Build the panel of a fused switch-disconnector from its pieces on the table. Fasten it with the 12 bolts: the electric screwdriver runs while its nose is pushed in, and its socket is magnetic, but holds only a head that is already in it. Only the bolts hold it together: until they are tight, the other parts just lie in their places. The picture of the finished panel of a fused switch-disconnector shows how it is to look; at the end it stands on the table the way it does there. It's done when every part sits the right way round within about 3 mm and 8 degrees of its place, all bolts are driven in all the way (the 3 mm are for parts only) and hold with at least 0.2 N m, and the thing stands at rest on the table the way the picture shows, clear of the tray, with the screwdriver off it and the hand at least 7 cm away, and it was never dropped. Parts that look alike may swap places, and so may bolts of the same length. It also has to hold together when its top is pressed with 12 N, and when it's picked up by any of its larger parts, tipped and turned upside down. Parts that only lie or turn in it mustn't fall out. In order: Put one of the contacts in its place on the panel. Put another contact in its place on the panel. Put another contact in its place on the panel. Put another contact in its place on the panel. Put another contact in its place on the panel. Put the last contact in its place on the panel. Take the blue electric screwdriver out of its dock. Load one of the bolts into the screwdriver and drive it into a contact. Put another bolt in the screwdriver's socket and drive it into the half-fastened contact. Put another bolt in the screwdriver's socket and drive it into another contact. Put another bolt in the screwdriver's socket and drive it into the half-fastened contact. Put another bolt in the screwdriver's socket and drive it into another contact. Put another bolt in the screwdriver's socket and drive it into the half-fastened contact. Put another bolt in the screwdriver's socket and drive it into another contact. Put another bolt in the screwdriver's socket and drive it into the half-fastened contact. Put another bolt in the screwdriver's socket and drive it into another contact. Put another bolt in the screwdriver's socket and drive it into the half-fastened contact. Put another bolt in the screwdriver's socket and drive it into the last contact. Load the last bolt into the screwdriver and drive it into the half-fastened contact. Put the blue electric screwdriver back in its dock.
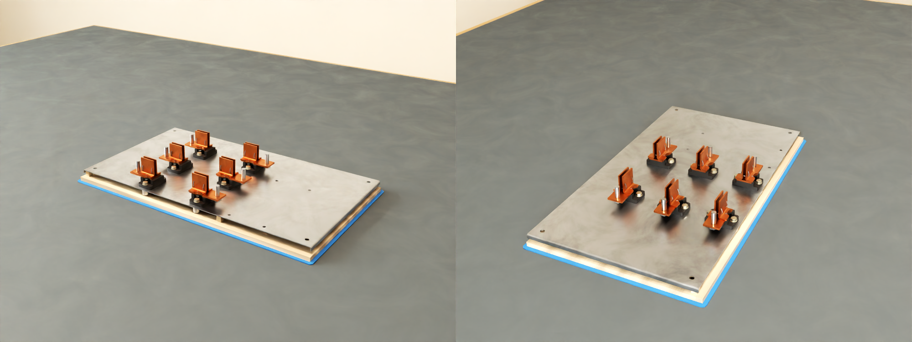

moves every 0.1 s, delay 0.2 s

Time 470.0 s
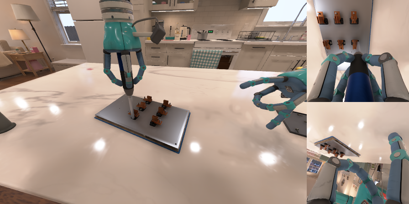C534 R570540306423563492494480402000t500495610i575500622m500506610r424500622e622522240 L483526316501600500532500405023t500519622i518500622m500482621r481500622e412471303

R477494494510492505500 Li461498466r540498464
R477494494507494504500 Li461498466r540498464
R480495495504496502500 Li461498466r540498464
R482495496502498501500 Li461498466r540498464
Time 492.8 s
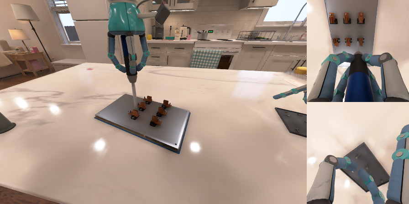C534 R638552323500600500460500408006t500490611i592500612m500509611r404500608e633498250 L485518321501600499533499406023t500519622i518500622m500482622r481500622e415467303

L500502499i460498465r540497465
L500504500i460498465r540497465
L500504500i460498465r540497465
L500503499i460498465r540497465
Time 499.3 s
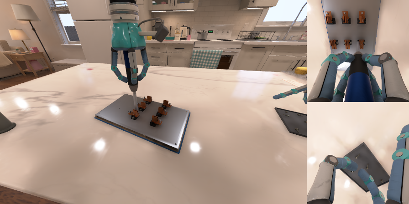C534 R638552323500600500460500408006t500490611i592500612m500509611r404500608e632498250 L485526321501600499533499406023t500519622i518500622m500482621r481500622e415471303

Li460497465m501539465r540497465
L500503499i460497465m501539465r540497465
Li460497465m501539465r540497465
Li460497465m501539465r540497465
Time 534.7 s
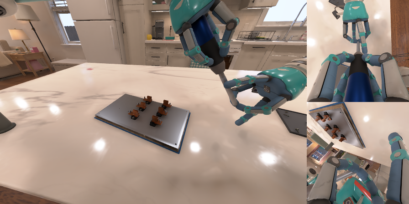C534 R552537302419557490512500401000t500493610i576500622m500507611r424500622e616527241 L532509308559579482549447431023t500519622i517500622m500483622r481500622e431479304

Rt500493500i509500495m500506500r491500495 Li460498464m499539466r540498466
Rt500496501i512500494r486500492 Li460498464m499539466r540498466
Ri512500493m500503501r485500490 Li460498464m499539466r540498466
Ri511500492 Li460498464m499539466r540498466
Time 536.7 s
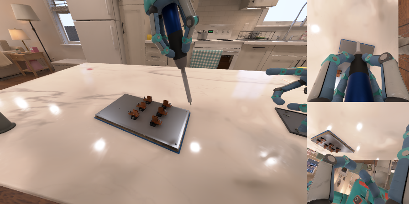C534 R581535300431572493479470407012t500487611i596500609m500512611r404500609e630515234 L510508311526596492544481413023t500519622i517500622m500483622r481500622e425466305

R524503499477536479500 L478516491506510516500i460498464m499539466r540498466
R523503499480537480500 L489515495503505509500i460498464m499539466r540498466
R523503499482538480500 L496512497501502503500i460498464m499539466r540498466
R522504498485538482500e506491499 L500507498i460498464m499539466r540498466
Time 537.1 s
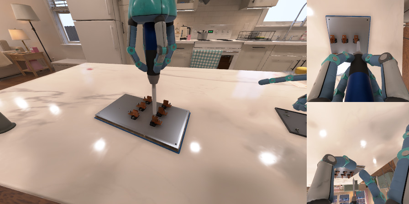C534 R592538300452588496428458445011t500487611i596500609m500512611r404500609e635507233 L499515308501600500533499406023t500519622i517500622m500483622r481500622e427464305

R521503498488538483500 L500502499500500500500i460498464m499539466r540498466
R521503498491539483500 L500500499i460498464m499539466r540498466
R522503498492541482500 Li460498464m499539466r540498466
R524505498494540483500e506485497 Li460498464m499539466r540498466
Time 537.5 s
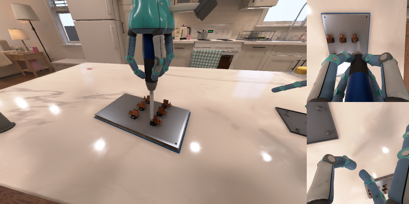C534 R603540299475597500403475502011t500487611i596500609m500512611r404500609e638503232 L499518308501600500533499406023t500519622i517500622m500483622r481500622e427465305

R525505498497537485500 Li460498464m499539466r540498466
R528507498500528488500 Li460498464m499539466r540498466
R530511498500518493500 Li460498464r540498466
R529513499500509497500 Li460498464r540498466
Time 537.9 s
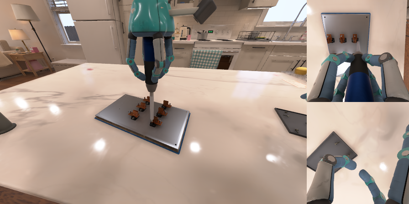C534 R614544298498600501415497553011t500487611i596500609m500512611r404500609e640500230 L499519308501600500533499406023t500519622i517500622m500483622r481500622e427466305

R524514499 Li460498464r540498466
R515512498 L500497499i460498464m499539465r540498466
R507508498500500499500 Li460498464m499539465r540498466
R502503499 Li460498464r540498466
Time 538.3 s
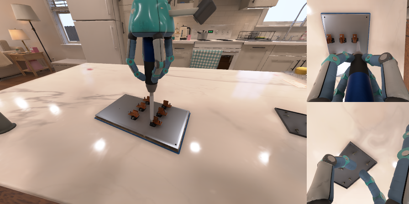C534 R625551298501600501419500559011t500487611i596500609m500512611r404500609e641500227 L499519308501600500533499406023t500519622i517500622m500483622r481500622e427465305

Li460498464m499539466r540498466
Li460498464m499539466r540498466
Li460498464m499539465r540498466
Li460498464m499539465r540498466
Li460498464m499539465r540498466
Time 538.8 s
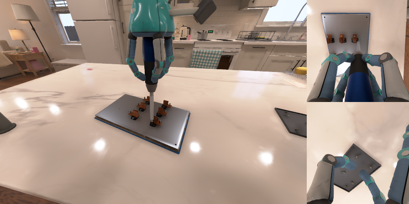C534 R625552298501600501420500559011t500487611i596500609m500512611r404500609e640500227 L499519308501600500533499406023t500519622i517500622m500483622r481500622e427465305

Li460498464m499539465r540498466
Li460498464m499539465r540498466
Li460498464m499539465r540498466
Li460498464m499539465r540498466
Li460498464m499539465r540498466
Li460498464m499539465r540498466
Li460498464m499539465r540498466
Li460498464m499539465r540498466
Li460498464m499539465r540498466
Li460498464m499539465r540498466
Li460498464m499539465r540498466
Li460498464m499539465r540498466
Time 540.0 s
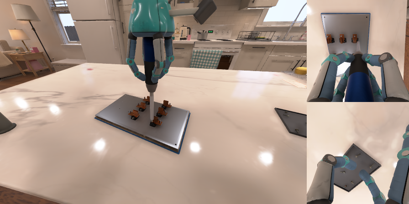C534 R625552298501600501419500559011t500487611i596500609m500512611r404500609e640500227 L499519308501600500533499406023t500519622i517500622m500483622r481500622e427465305

Li460498464m499539465r540498466
Li460498464m499539465r540498466
Li460498464m499539465r540498466
Li460498464m499539465r540498466
Li460498464m499539465r540498466
Li460498464m499539465r540498466
Li460498464m499539465r540498466
Li460498464m499539465r540498466
Li460498464m499539465r540498466
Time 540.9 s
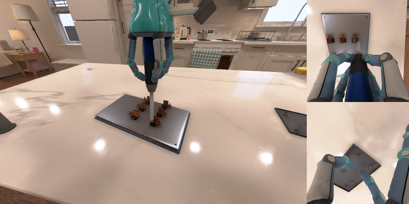C534 R625552298501600501419500559011t500487611i596500609m500512611r404500609e640500227 L499519308501600500533499406023t500519622i517500622m500483622r481500622e427465305

Li460498464m499539465r540498466
Li460498464m499539465r540498466
Li460498464m499539465r540498466
Li460498464m499539465r540498466
Li460498464m499539465r540498466
Li460498464m499539465r540498466
Li460498464m499539465r540498466
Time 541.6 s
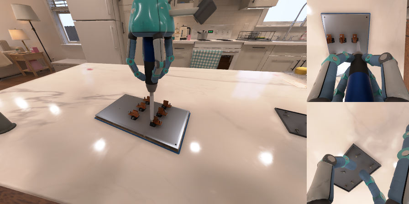C534 R625552298501600501419500559011t500487611i596500609m500512611r404500609e640500227 L499519308501600500533499406023t500519622i517500622m500483622r481500622e427465305

Li460498464m499539465r540498466
Li460498464m499539465r540498466
Li460498464m499539465r540498466
Li460498464m499539465r540498466
Li460498464m499539465r540498466
Li460498464m499539465r540498466
Li460498464m499539465r540498466
Li460498464m499539465r540498466
Li460498464m499539465r540498466
Li460498464m499539465r540498466
Li460498464m499539465r540498466
Li460498464m499539465r540498466
Li460498464m499539465r540498466
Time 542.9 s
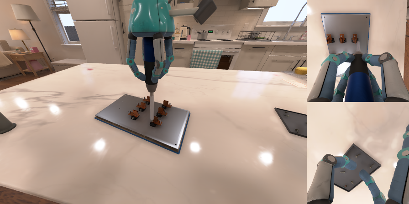C534 R625552298501600501419500559011t500487611i596500609m500512611r404500609e640500227 L499519308501600500533499406023t500519622i517500622m500483622r481500622e427465305

Li460498464m499539465r540498466
Li460498464m499539465r540498466
Li460498464m499539465r540498466
Li460498464m499539465r540498466
Li460498464m499539465r540498466
Li460498464m499539465r540498466
Li460498464m499539465r540498466
Li460498464m499539465r540498466
Li460498464m499539465r540498466
Li460498464m499539465r540498466
Li460498464m499539465r540498466
Li460498464m499539465r540498466
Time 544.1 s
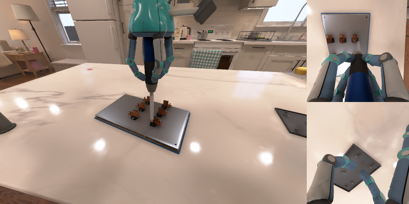C534 R625552298501600501419500559011t500487611i596500609m500512611r404500609e640500227 L499519308501600500533499406023t500519622i517500622m500483622r481500622e427465305

Li460498464m499539465r540498466
Li460498464m499539465r540498466
Li460498464m499539465r540498466
Li460498464m499539465r540498466
Li460498464m499539465r540498466
Li460498464m499539465r540498466
Li460498464m499539465r540498466
R500501499 L500499499i460498464m499539465r540498466
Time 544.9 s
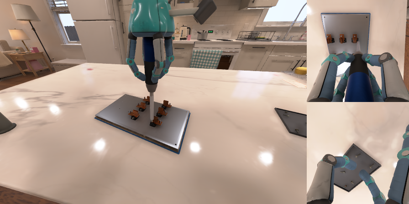C534 R625552298501600501419500559011t500487611i596500609m500512611r404500609e640500227 L499519308501600500533499406023t500519622i517500622m500483622r481500622e427465305

R500505499 L500501500i460498464m499539465r540498466
R499511499501501500500 L500503500i460498464m499539465r540498466
R499517498 L500504500i460498464m499539465r540498466
R499520498500501500500 L500503499i460498464m499539465r540498466
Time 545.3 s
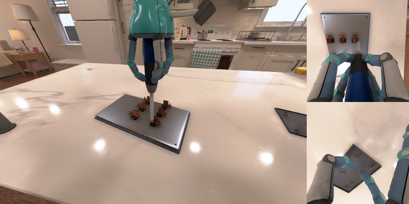C534 R625554298501600501420500559011t500487611i596500609m500512611r404500609e640501226 L499520308501600500533499406023t500519622i517500622m500483622r481500622e427466305

R500517498 L500502499i460498464m499539465r540498466
R499511499 L500501499i460498464m499539465r540498466
R500506499 L500500499i460498464m499539465r540498466
R500502499 L500499499i460498464m499539465r540498466
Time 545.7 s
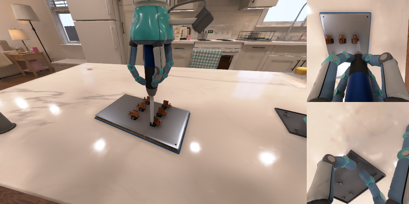C534 R625562297501600501420500560011t500487611i596500609m500512611r404500609e639505226 L499522308501600500533499406023t500519622i517500622m500483622r481500622e427467305

R500500499 Li460498464m499539465r540498466
L500498499i460498464m499539465r540498466
R500499499 L500498499i460498464m499539465r540498466
Li460498464m499539465r540498466
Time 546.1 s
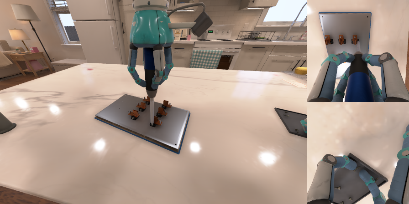C534 R625564297501600501420500560011t500487611i596500609m500512611r404500609e638505226 L499523308501600500533499406023t500519622i517500622m500483622r481500622e427468305

L500499499i460498464m499539465r540498466
Li460498464m499539465r540498466
Li460498464m499539465r540498466
Li460498464m499539465r540498466
Li460498464m499539465r540498466
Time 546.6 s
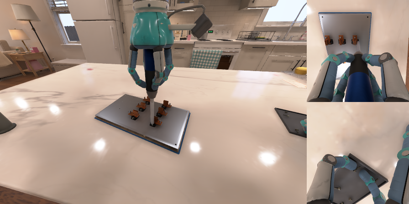C534 R625564297501600501420500560011t500488611i596500609m500512611r404500609e638505226 L499523308501600500533499406023t500519622i517500622m500483622r481500622e427468305

Li460498464m499539465r540498466
Li460498464m499539465r540498466
Li460498464m499539465r540498466
Li460498464m499539465r540498466
Li460498464m499539465r540498466
Li460498464m499539465r540498466
Li460498464m499539465r540498466
R500499500 Li460498464m499539465r540498466
R500500500 Li460498464m499539465r540498466
R500502499 Li460498464m499539465r540498466
Rt500499500 Li460498464m499539465r540498466
Rt500504500m500495500 Li460498464m499539465r540498466
R500502499 Li460498464m499539465r540498466
Rt500504501 Li460498464m499539465r540498466
Rt500504501m500496501 Li460498464m499539465r540498466
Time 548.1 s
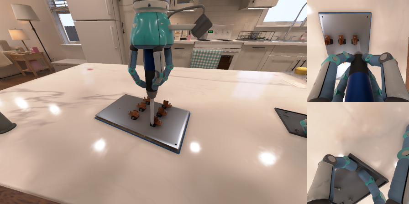C534 R625564298502600502420500560005t500491610i596500609m500509610r404500609e638506226 L499523308501600500533499406023t500519622i517500622m500483622r481500622e427468305

Rt500504501m500496501 Li460498464m499539465r540498466
Rt500504501m500496501 Li460498464m499539465r540498466
Rt500500499m500499498 Li460498464m499539465r540498466
Rt500502497i497500503m500496496r503500503 Li460498464m499539465r540498466
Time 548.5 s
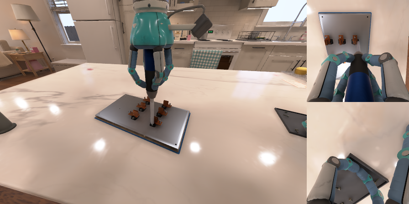C534 R625564298501600502420500560000t500494611i596500609m500505611r404500609e638506226 L499523308501600500533499406023t500519622i517500622m500483622r481500622e427468305

Ri495500504r504500504 Li460498464m499539465r540498466
Rt500503499i495500504m500495498r505500504e502497500 Li460498464m499539465r540498466
Rt500503499i496500503m500495497r504500503 Li460498464m499539465r540498466
Rt500504498i495500504m500494496r504500503 Li460498464m499539465r540498466
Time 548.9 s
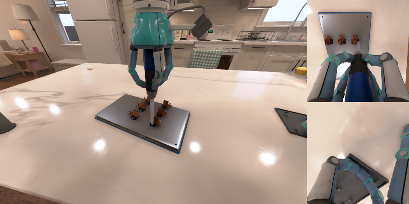C534 R625564298501600502420500560000t500494610i593500612m500505610r407500612e639505226 L499523308501600500533499406023t500519622i517500622m500483622r481500622e427468305

Ri495500504m500493495r505500504 Li460498464m499539465r540498466
Rt500505497i495500504m500492495 L500498499i460498464m499539465r540498466
R500502498i495500504r505500504 L500499499i460498464m499539465r540498466
R500503498r505500504 L500500499i460498464m499539465r540498466
R500504498i494500504r506500504 L500500499i460498464m499539465r540498466
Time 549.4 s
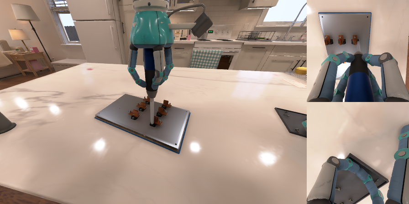C534 R625564298501600502420500560000t500494610i591500613m500505610r409500613e639504226 L499523308501600500533499406023t500519622i517500622m500483622r481500622e427468305

Ri494500505 Li460498464m499539465r540498466
Li460498464m499539465r540498466
Ri495500504 L500499500i460498464m499539465r540498466
R500503498 Li460498464m499539465r540498466
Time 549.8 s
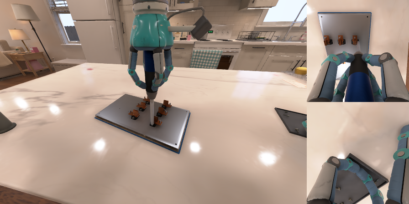C534 R625564298501600502420500560000t500494610i591500613m500505610r410500614e639504226 L499524308501600500533499406023t500519622i517500622m500483622r481500622e427468305

R500501498i494500504 Li460498464m499539465r540498466
R500498498i493500505 Li460498464m499539465r540498466
R500495499 Li460498464m499539465r540498466
R500494499t500504497m500493495r506500504 Li460498464m499539465r540498466
R500494499i496500503r506500504 Li460498464m499539465r540498466
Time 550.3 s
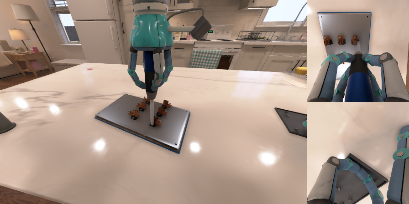C534 R625563297501600502420500560000t500495610i589500615m500505611r412500615e639504226 L499524308501600500533499406023t500520622i517500622m500483622r481500622e427468305

R500495499r505500503 Li460498464m499539465r540498466
Rm500492494 Li460498464m499539465r540498466
R500498500i500500499r502500501 Li460498464m499539465r540498466
Rr502500501 Li460498464m499539465r540498466
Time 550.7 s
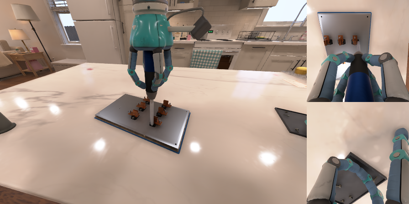C534 R625562297501600501420500560000t500495611i584500618m500505611r418500619e639503226 L499524308501600499533499406023t500520622i517500622m500483622r481500622e427468305

Rr503500501 Li460498464m499539465r540498466
Li460498464m499539465r540498466
Ri503500498r503500501 Li460498464m499539465r540498466
Rr504500502 Li460498464m499539465r540498466
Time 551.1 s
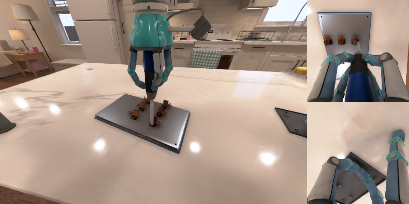C534 R625562297501600501420500560000t500495611i581500620m500505611r421500620e639503226 L499524308501600499533499406023t500520622i517500622m500483622r481500622e427468305

Li460498464m499539465r540498466
Li460498464m499539465r540498466
Li460498464m499539465r540498466
Li460498464m499539465r540498466
Li460498464m499539465r540498466
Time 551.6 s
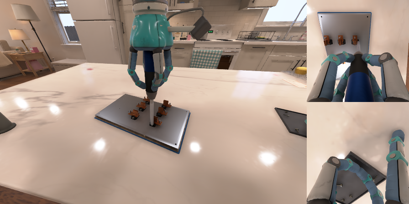C534 R625562297501600502420500560000t500495611i582500620m500505611r423500621e639503226 L499524308501600500533499406023t500520622i517500622m500483622r481500622e427468305

Li460498464m499539465r540498466
Li460498464m499539465r540498466
L500498499i460498464m499539465r540498466
L500498500i460498464m499539465r540498466
L500498501i460498464m499539465r540498466
Li460498464m499539465r540498466
L499498499i461498464m499539465r540498466
L499498498i461498464m499539465r540498466
L499498497i460498464m499539465r540498466
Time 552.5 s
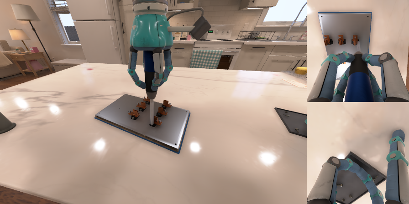C534 R625562297501600502420500560000t500495611i582500620m500505611r423500621e639503226 L499524308501600499533499406023t500520622i517500622m500483622r481500622e427468305

L501498497i460498464m499539465r540498466
L502498498i460498464m499539465r540498466
L502498500i461498464m499539465r540498466
L501498501i461498464m499539465r540498466
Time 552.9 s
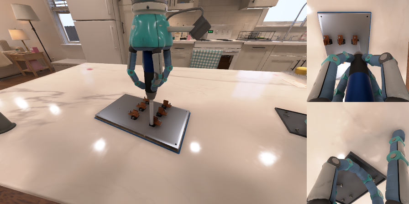C534 R625562297501600502420500560000t500495611i582500620m500505611r423500621e639503226 L499524307501600500533500406023t500519622i517500622m500483622r481500622e427468305

L500498502i461498464m499539465r540498466
Li461498464m499539465r540498466
L499498500i461498464m499539465r540498466
L499498498i461498464m499539465r540498466
